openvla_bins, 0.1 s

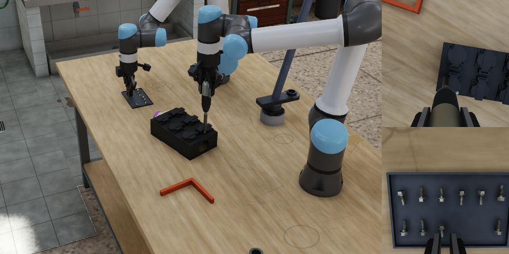R -265 -157 2295, -3 84 54, 41 50 -76, 10. L 55 -135 1875, -2 84 54, -79 -35 51, 34. Camera 1946, 2 -83 -55

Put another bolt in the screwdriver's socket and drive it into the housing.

128 128 128 128 128 128 30 128 130 130 128 128 128 72
